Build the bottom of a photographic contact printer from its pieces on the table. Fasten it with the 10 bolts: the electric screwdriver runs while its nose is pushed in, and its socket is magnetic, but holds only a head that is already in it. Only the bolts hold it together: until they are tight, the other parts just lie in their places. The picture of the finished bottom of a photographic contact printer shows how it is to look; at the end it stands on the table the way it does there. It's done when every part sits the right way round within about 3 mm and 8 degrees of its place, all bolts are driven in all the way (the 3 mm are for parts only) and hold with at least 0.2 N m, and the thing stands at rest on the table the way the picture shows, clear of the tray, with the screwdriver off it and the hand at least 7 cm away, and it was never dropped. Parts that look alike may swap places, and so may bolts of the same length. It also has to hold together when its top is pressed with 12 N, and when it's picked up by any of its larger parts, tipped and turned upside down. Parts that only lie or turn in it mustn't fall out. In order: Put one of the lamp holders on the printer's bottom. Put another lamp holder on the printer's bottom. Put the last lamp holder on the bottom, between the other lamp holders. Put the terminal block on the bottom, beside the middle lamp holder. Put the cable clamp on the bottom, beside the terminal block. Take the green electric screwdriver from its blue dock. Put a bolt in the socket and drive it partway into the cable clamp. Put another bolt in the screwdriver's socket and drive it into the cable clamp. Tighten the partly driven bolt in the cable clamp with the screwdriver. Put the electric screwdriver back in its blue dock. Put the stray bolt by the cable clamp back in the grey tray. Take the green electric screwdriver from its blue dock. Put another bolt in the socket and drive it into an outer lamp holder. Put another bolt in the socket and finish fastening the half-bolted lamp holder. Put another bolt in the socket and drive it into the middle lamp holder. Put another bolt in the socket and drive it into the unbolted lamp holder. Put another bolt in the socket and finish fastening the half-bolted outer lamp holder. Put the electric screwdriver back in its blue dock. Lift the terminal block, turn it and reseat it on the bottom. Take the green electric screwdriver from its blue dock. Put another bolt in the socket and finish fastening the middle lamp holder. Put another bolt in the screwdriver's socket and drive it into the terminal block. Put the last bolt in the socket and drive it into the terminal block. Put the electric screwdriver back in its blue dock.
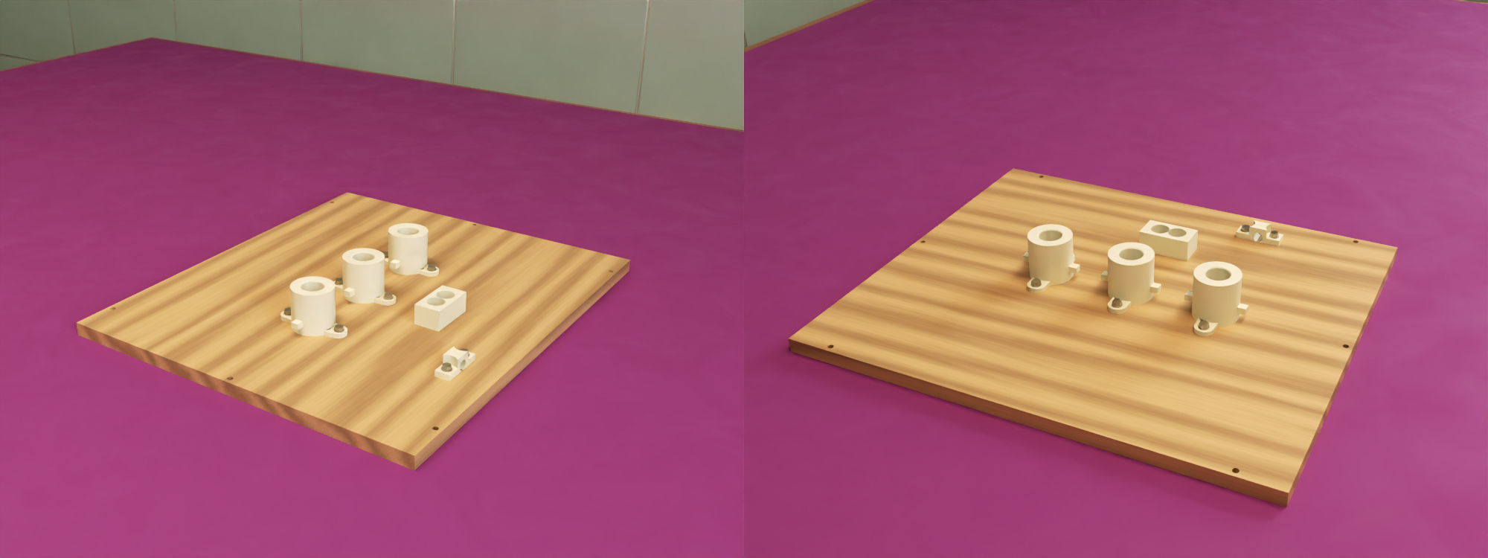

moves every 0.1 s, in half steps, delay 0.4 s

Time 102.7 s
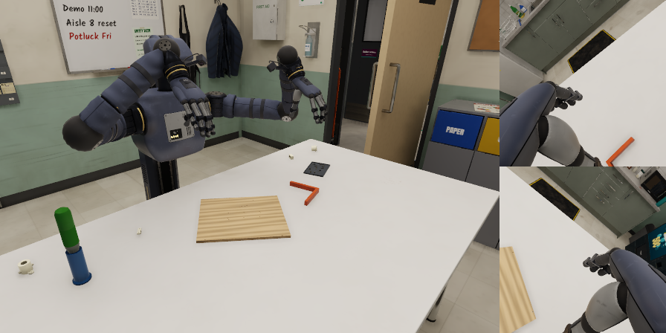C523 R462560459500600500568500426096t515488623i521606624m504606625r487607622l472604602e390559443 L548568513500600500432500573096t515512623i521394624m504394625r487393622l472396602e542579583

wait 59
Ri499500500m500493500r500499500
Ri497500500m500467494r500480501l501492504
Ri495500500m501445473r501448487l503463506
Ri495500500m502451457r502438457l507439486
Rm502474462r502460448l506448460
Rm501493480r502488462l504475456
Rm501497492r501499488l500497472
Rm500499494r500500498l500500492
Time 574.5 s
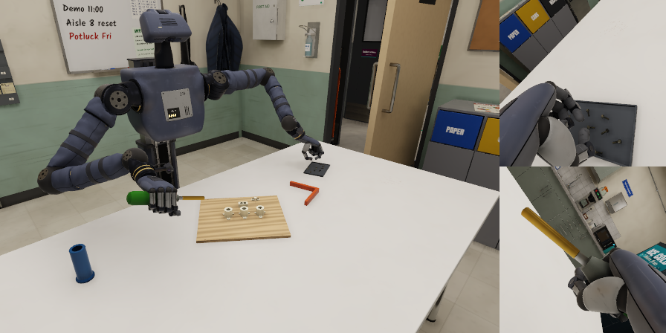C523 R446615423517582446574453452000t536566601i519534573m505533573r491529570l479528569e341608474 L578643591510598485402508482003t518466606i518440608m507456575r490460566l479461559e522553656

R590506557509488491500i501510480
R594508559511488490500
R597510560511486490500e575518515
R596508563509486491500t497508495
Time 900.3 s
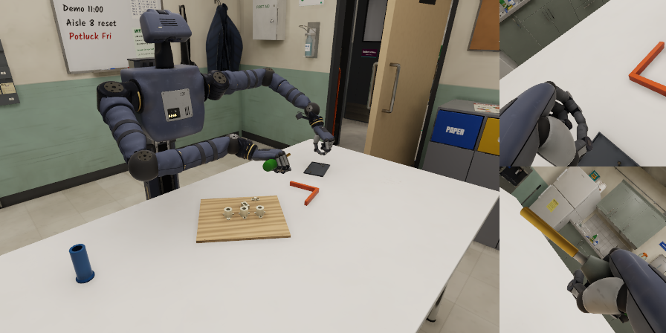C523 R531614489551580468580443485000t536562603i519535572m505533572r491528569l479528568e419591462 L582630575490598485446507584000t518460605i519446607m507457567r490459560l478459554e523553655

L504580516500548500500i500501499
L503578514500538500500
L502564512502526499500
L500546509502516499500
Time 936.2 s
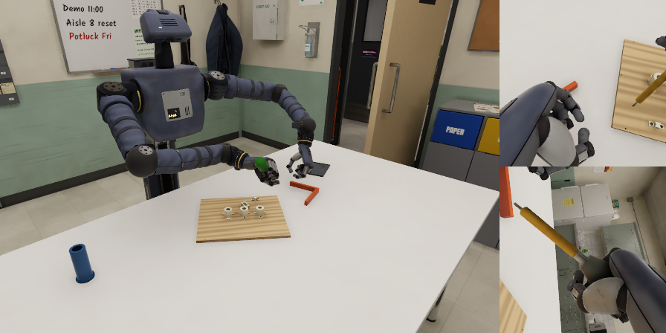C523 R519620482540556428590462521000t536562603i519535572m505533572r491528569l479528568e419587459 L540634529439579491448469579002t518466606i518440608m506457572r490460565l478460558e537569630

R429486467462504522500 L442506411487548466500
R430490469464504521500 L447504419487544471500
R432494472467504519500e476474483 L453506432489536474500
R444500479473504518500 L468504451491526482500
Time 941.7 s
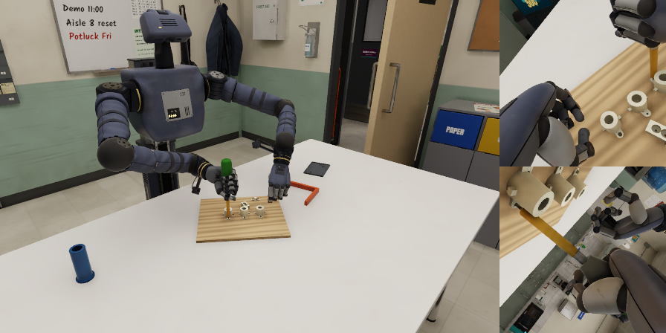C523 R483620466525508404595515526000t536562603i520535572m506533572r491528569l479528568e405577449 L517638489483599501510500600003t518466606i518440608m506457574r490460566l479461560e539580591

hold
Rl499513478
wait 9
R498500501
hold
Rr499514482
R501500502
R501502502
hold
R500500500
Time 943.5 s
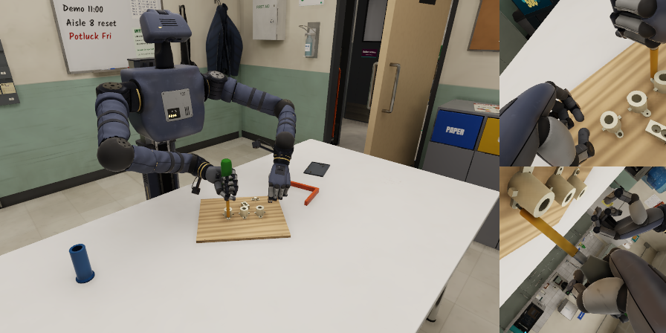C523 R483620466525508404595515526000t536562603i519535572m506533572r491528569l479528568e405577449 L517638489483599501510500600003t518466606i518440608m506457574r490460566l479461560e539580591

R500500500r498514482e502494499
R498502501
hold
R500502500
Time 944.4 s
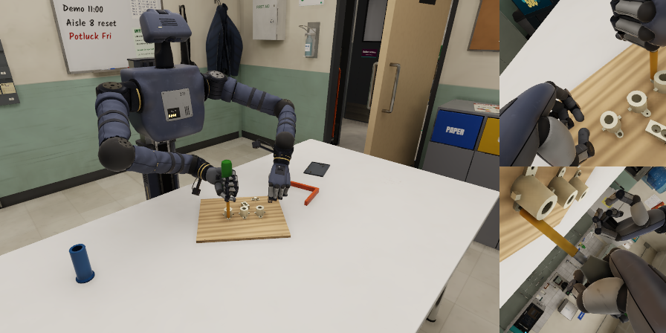C523 R483621466525508404595515526000t536562603i519535572m505533572r491528569l479528568e406577449 L517638489483599501510500600003t518466606i518440608m506457574r490460566l479461560e539580591

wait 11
Rl498513478
R499502503
R498504501
R497508499
R497508499i503511483
hold
R500506500500500500500l499513478
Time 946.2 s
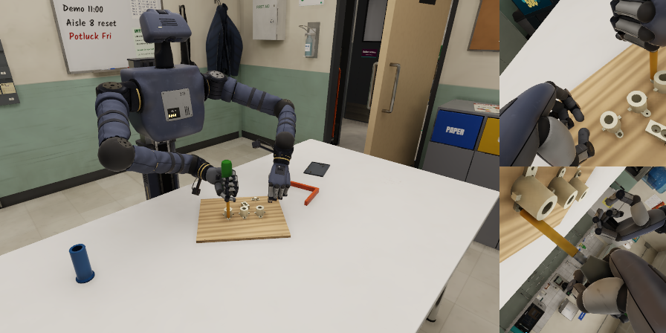C523 R483621466525508404595515526000t536562603i519535572m505533572r491528569l479528568e406577449 L517638489483599501510500600003t518466606i518440608m506457574r490460566l479461560e539580591

Ri502511483
hold
hold
hold
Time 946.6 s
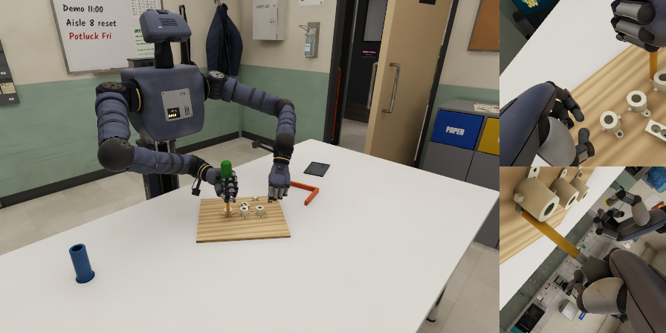C523 R483622466525509404595514526000t536562603i520535572m505533572r491528569l479528568e406577449 L517638489483599501510500600003t518466606i518440608m506457574r490460566l479461560e539580591

hold
hold
hold
hold
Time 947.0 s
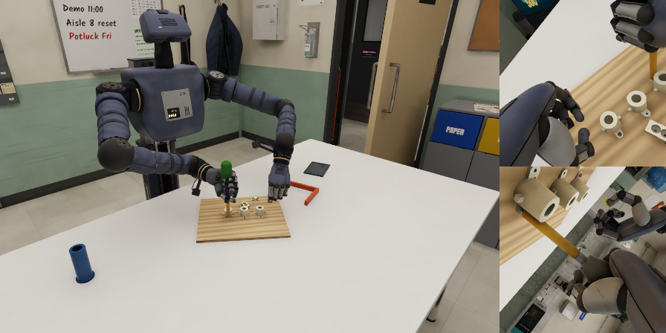C523 R483622466525509404595514526000t536562603i520535572m505533572r491528569l479528568e405577449 L517638489483599501510500600003t518466606i518440608m506457574r490460566l479461560e539580591

hold
R498506501
hold
hold
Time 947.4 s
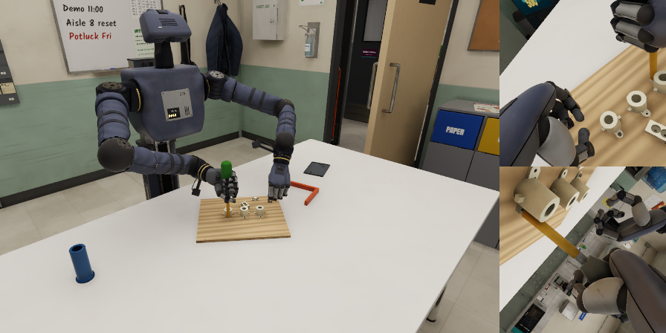C523 R483622466525509404595514526000t536562603i520535572m505533572r491528569l479528568e405577449 L517638489483599501510500600003t518466606i518440608m506457574r490460566l479461560e539580591

hold
hold
Rr499514482
hold
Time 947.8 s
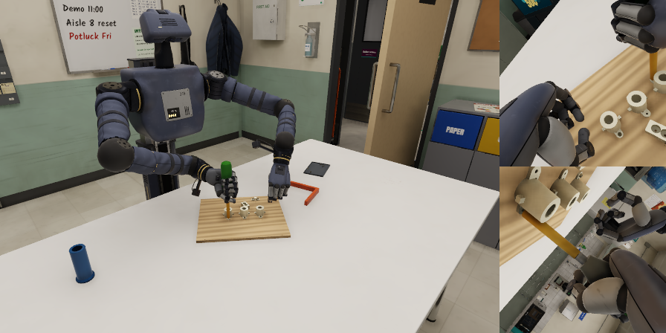C523 R483622466525509404595514526000t536562603i520535572m505533572r491528569l479528568e405577449 L517638489483599501510500600003t518466606i518440608m506457574r490460566l479461560e539580591

hold
hold
R500506500l499513478
hold
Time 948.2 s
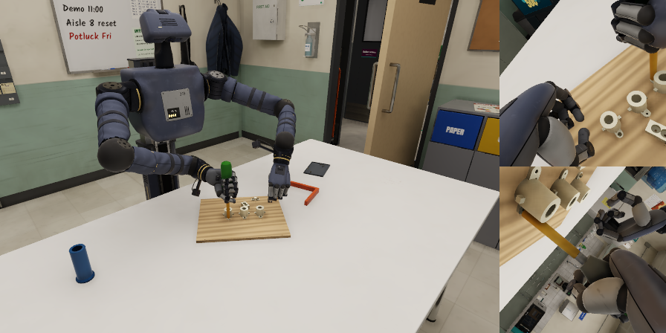C523 R483622466525509404595514526000t536562603i520535572m505533572r491528569l479528568e405577449 L517638489483599501510500600003t518466606i518440608m506457574r490460566l479461560e539580591

hold
R498504501 L500500500
Rr498514482
hold
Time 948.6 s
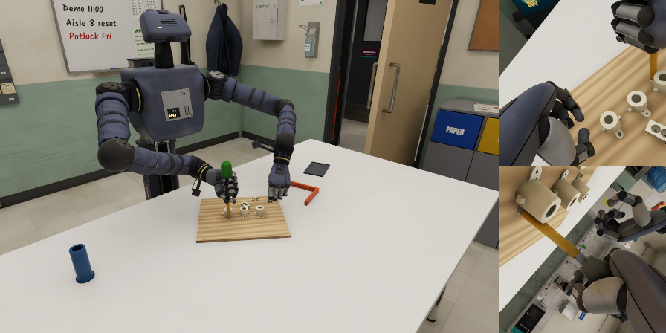C523 R483623466525509404595514526000t536562603i520535572m505533572r492528569l479528568e405577449 L517638489483599501510500600003t518466606i518440608m506457574r490460566l479461560e539580591

hold
hold
R500504500
Ri501511483
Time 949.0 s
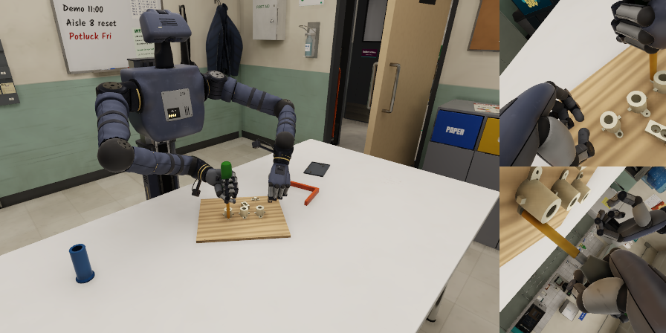C523 R483623466525509404595514527000t536562603i520535572m505533572r491528569l479528568e405577449 L517638489483599501510500600003t518466606i518440608m506457574r490460566l479461560e539580591

hold
R500506500
R500508500i502511483
hold
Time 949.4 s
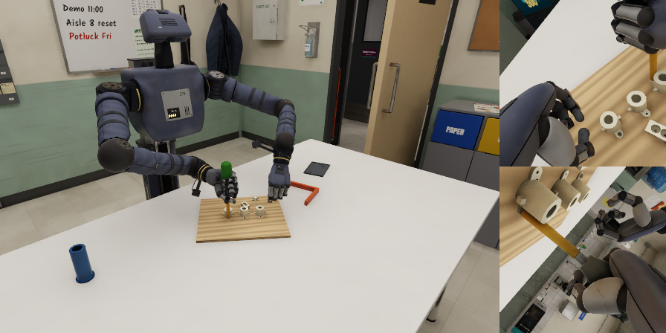C523 R483623466525509404595514526000t536562603i520535572m505533572r491528569l479528568e405578449 L517638489483599501510500600003t518466606i518440608m506457574r490460566l479461560e539580591

hold
hold
hold
hold
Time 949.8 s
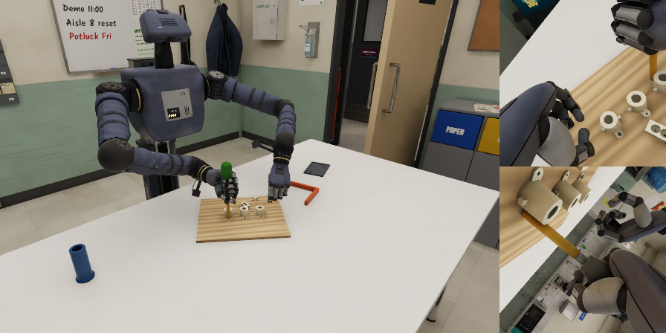C523 R483623466525509404595514527000t536562603i519535572m505533572r491528569l479528568e405578449 L517638489483599501510500600003t518466606i518440608m506457574r490460566l479461560e539580591

hold
Rr499514482
hold
hold
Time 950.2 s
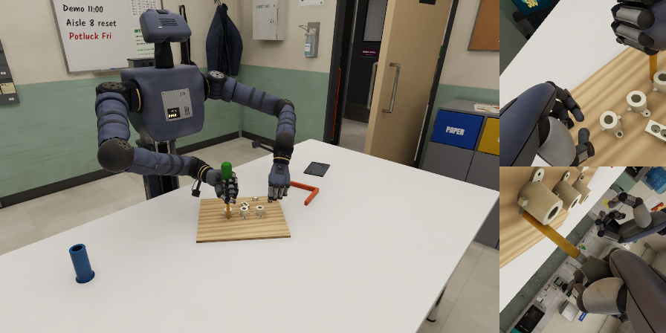C523 R483623466526509404595514527000t536562603i519535572m505533572r491528569l479528568e405578449 L517638489483599501510500600003t518466606i518440608m506457574r490460566l479461560e539580591

hold
hold
hold
hold
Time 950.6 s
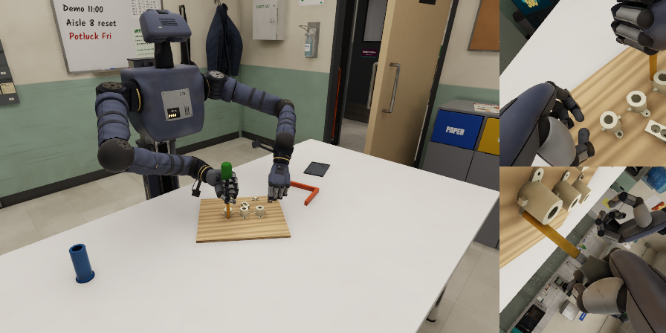C523 R483623466526509404595514527000t536562603i519535572m505533572r491528569l479528568e405578449 L517638489483599501510500600003t518466606i518440608m506457574r490460566l479461560e539580591

hold
hold
hold
hold
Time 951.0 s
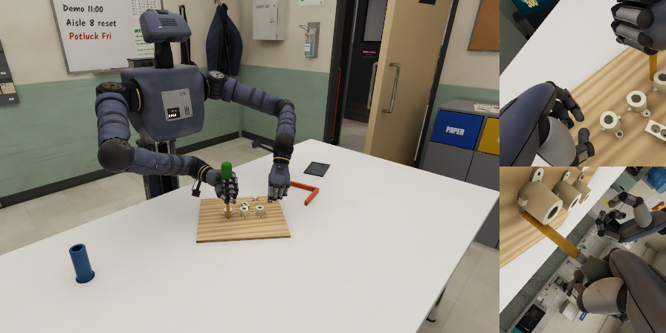C523 R483623466526509404595514527000t536562603i519535572m505533572r491528569l479528568e405578449 L517638489483599501510500600003t518466606i518440608m506457574r490460566l479461560e539580591

hold
hold
Ri503511483
R498502501
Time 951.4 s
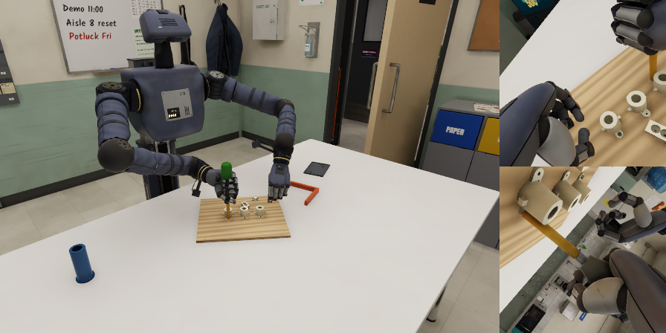C523 R483623466525509404595514527000t536562603i519535572m505533572r491528569l479528568e405578449 L517638489483599501510500600003t518466606i518440608m506457574r490460566l479461560e539580591

R500500500500498500500
R504500503500492500500
R505500504498486501500
R503498505499488498500
Ri502511483r498514482
R499498503
R501496502500500500500
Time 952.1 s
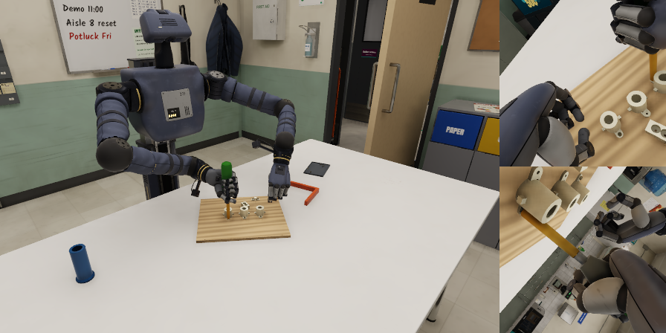C523 R484623466529509405594515530000t536562603i520535572m505533572r492528569l479528568e405577449 L517638489483599501510500600003t518466606i518440608m506457574r490460566l479461560e539580591

R501494502
R498492501500502500500e506492499
R498490501
R500490500
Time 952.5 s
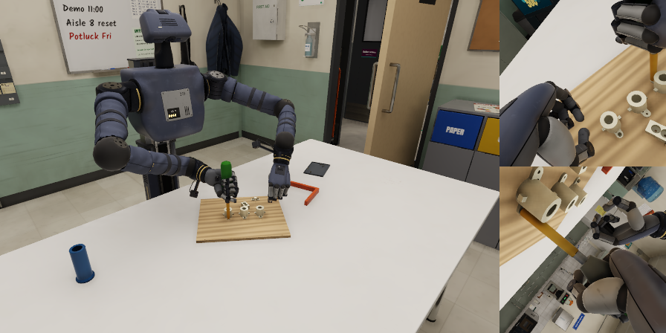C523 R484622467533508406593514534000t536562603i520535572m505533572r491528569l479528568e403576448 L517638489483599502510500600003t518466606i518440608m506457574r490460566l479461560e539580591

R499492498
R497494499
hold
Rr498514481
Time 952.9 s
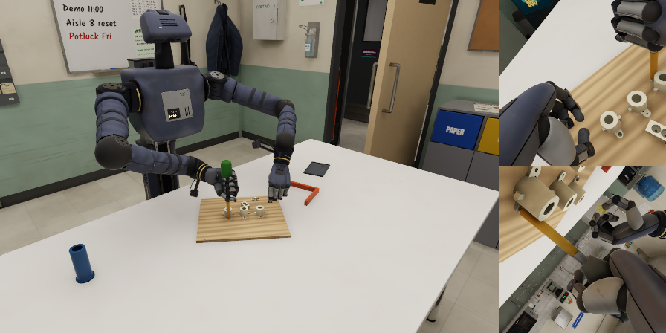C523 R484621467532507406593514533000t536562603i520535572m506533572r491528569l479528568e405575448 L517638489483599501510500600003t518466606i518440608m506457574r490460566l479461560e539580591

R501498502
hold
Ri501511483
hold
hold
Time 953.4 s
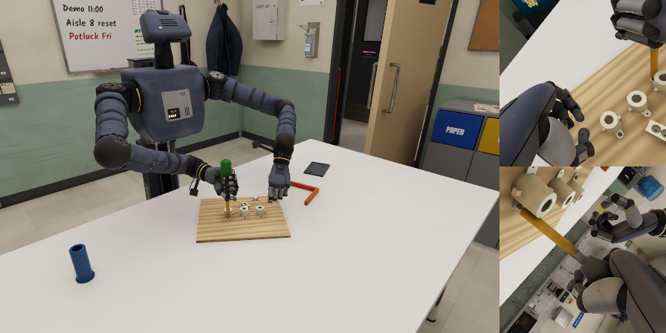C523 R484621467532508406593514533000t536562603i520535572m506533572r491528569l479528568e404574448 L517638489483599501510500600003t518466606i518440608m506457574r490460566l479461560e539580591

hold
hold
hold
hold
hold
Ri502511482
Rr499514482
hold
hold
Ri502511483
hold
hold
hold
hold
hold
hold
hold
hold
hold
Rr498514482
hold
hold
hold
hold
hold
hold
hold
hold
hold
hold
hold
hold
hold
hold
hold
Rl498513478
hold
hold
hold
hold
Rl499513478
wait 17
Ri503511483
hold
hold
Ri502511483
hold
hold
hold
hold
hold
hold
hold
hold
hold
hold
hold
hold
R500496500 L501498502
R497488499 L506498511500496500500
R497476499i501511483 L515496524500494500500
R498462496503500501500 L527494543497490499500e507484548
R501450497504500500500 L535490559497486499500
R506444499510500497500i502511483 L545490574500482500500
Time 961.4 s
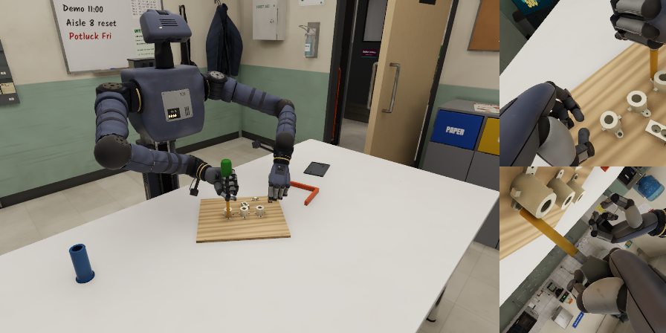C523 R484620467532508406593514533000t536562603i520534572m506533572r491528569l479528568e404574448 L517638489483599502510500600003t518466606i518440608m506457574r490460566l479461560e539580591

R514448497517502493500 L551490582500478500500
R526456498527504491500e497476495 L555488584497478499500
R537468501536504486500l499513478 L556488586497478499500
R547480507544504481500 L557490588500478500500
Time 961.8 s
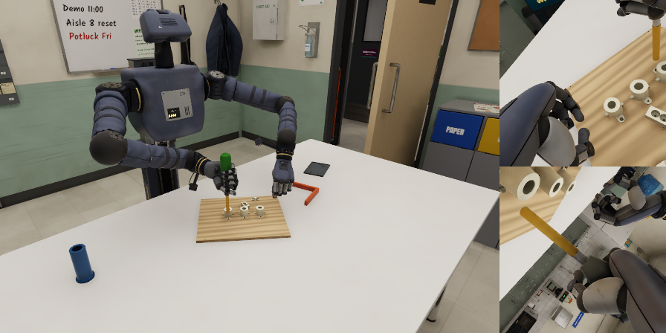C523 R484613466532509406593514533000t536562603i519535572m505533572r491528569l479528568e402570446 L522637497484599499502501600003t518466606i518440608m506457574r490460566l479461560e541577600

R552490514550504479500 L557488588500478500500
R554498517551504480500m499510484e517518507 L556488586500478500500
R555502519551504480500 L556486586500478500500e473462575
R558506521550506479500 L556486586500478500500
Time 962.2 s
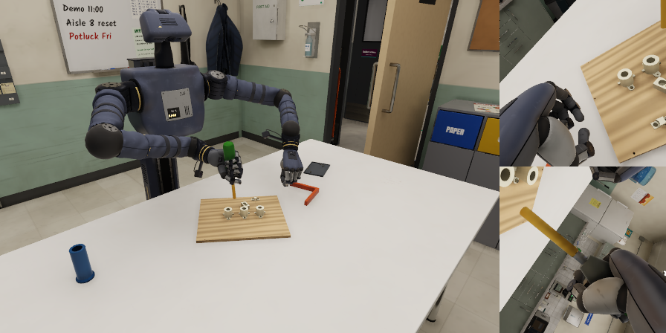C523 R489605466531523408595501532000t536562603i519535572m506533572r491528569l479528568e402566445 L533635515485599495486503599003t518466606i518440608m506457574r490460566l479461560e539573620

R561508527552506478500 L555486584497478499500
R562516533552504480500 L553494585497478499500
R565514538550504479500m500510484 L556500586499478498500
R566516545550504479500e536544531 L554508587500478500500
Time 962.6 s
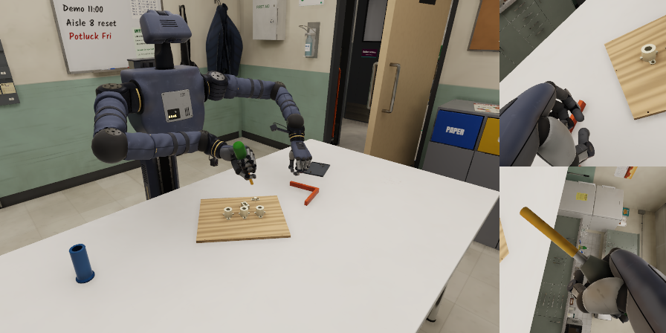C523 R501606469533550420594477525000t536562603i519535572m505533572r491528569l479528568e405570447 L546632533486599492470503595003t518466606i518440608m506457574r490460566l479461560e535566637

R566516549548504480500r499514482 L553514585500478500500
R558514547542502481500 L555516584500478500500
R546512541535502484500 L555518584499478498500
R532510531526502489500e520524526 L553520585499478498500
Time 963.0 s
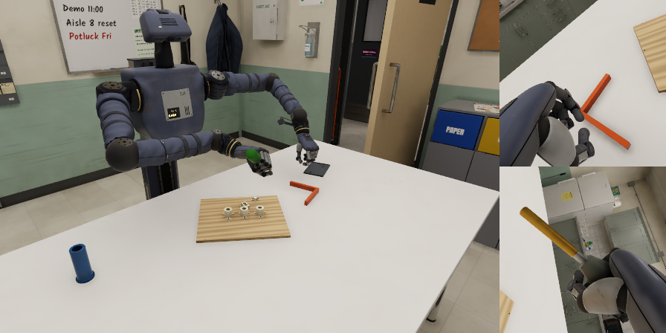C523 R515609476540570441589456508000t536562603i519535572m505533572r491528569l479528568e411579452 L558631551488599489455505589003t518466606i518440608m506457574r490460566l479461560e528558649

R520506521517502493500 L553518585499478498500
R510500511507500496500 L554518587500478500500
L554518587497478499500
R498498501500500500500 L554518587499478498500
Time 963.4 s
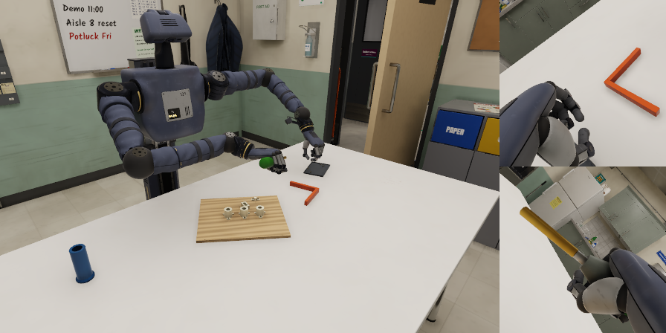C523 R528613486549579463583445489000t536562603i519535572m505533572r492528569l479528568e418588459 L570634569490599486441505580003t518466606i518440608m506457574r490460566l479461560e522553656

L551520586499478498500
L548518574499480498500
L540514560500484500500
L527510543500490500500
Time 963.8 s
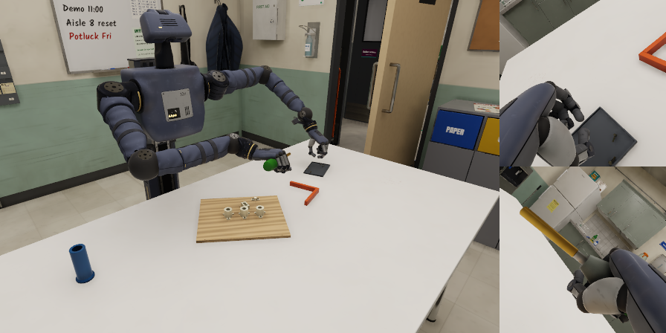C523 R531614490551580469580443485000t536562603i519535572m505533572r492528569l479528568e419590462 L581638587493598484429506570003t518466606i518440608m506457574r490460566l479461560e519550659

L515506528500492500500
L506502512
hold
Rm500510484
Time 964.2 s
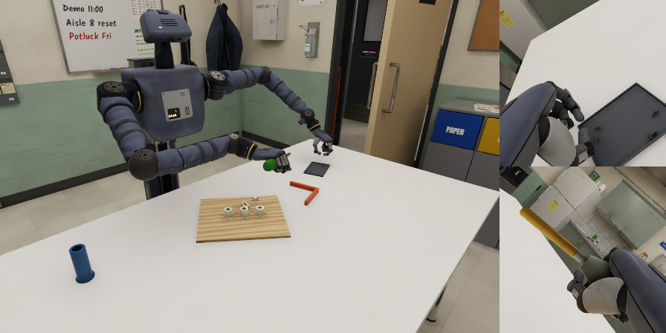C523 R531614490551580469580442484000t536562603i519535572m505533572r492528569l479528568e419591462 L592642603496598482419507559003t518466606i518440608m506457574r490460566l479461560e519551659

Rr498514482
hold
hold
hold
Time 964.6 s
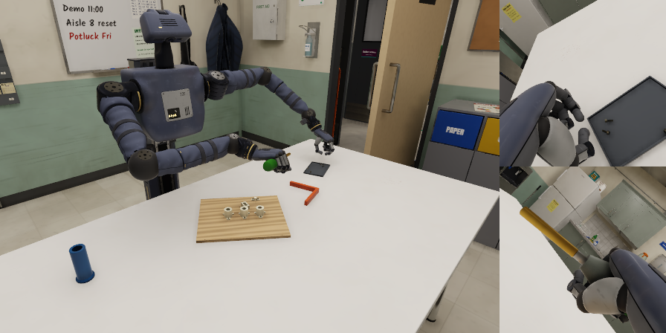C523 R531614490551580469580442484000t536562603i519535572m505533572r492528569l479528568e419591462 L594643607496598482417507556003t518466606i518440608m506457574r490460566l479461560e519552659

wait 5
L498500501t500501500i500499500
L496510497499498498500
L494522492499494498500t500502500i500499500
L491536487500490500500
L488548486500488500500
L489546488500490500500
L495536494502492499500
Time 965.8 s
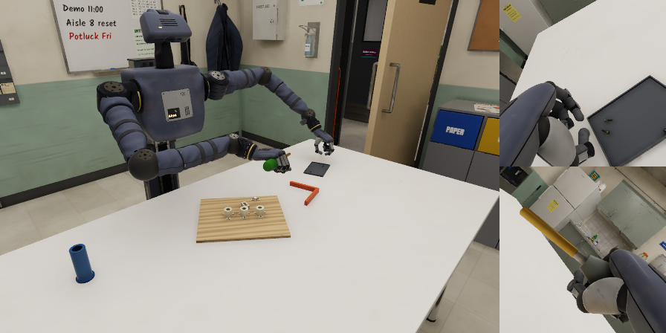C523 R531614490551580469580442484000t536562603i519535572m505533572r491528569l479528568e419591462 L594644607497598482417507555004t517467606i518439608m506457574r490460566l479461560e519552659

Rl498513478 L497522499
Ri503511484 L498512501
hold
L499504498
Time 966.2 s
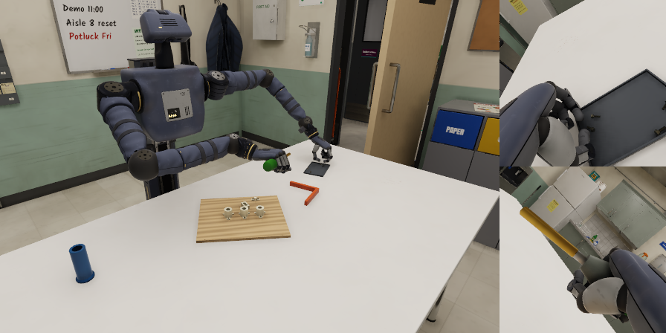C523 R531614490551580469580442484000t536562603i519535572m505533572r491528569l479528568e419591462 L592653604498598481413507549005t517468606i518439608m506457574r490460566l479461560e522555656

Rl499513478
Lt500501502
Ri502511483 Lt499499502i500503500
Lt499496502i500505500
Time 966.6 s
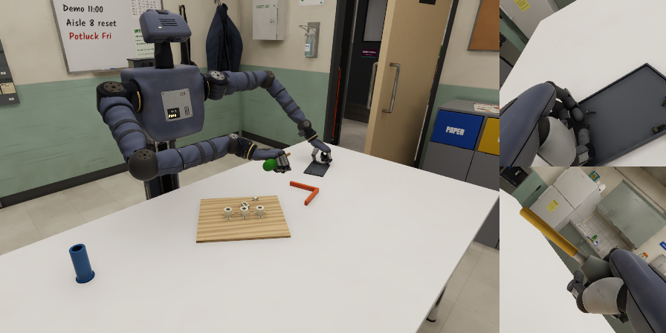C523 R531614490551580469580442484000t536562603i520535572m505533572r491528569l479528568e419591462 L592656604499598482412507547005t518467605i518439608m506457574r490460566l479461560e523556655

hold
Lt500497501i501505500
Li501505500
Lt500499501i501505500
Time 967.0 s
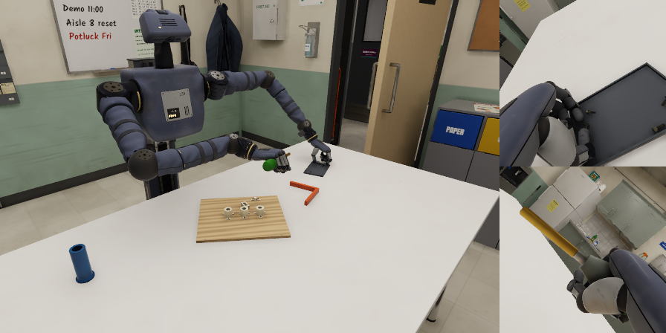C523 R531614490551580469580442484000t536562603i520535572m505533572r491528569l479528568e419591462 L591656604499598482412507547003t518467605i518440608m506457574r490460566l479461560e523556655

Lt500503501i500501500
Lt500500499i500503498m500500498r500500498l500499498
Ri502511483 Lt500499500l500500498
Lt500500501i500501499m500500498r500500498
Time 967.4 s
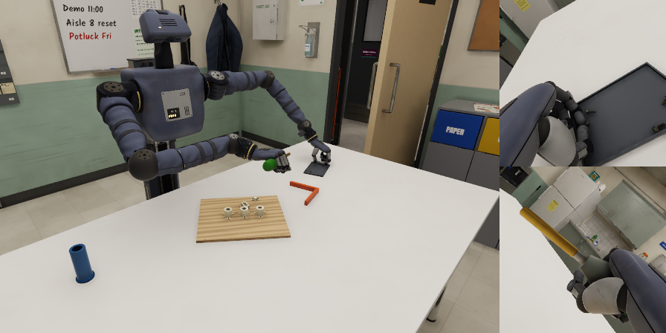C523 R531614490551580469580442484000t536562603i520535572m505533572r491528569l479528568e419591462 L592656604499598482412507547000t518462605i519446608m506457574r490460566l479461560e523556655

Lt500502502i500496501m500500501r499500500
Lt500504502i499492501r500500502l500500501
R500498500 Li499492501m500500502
Lt500505502l500500501
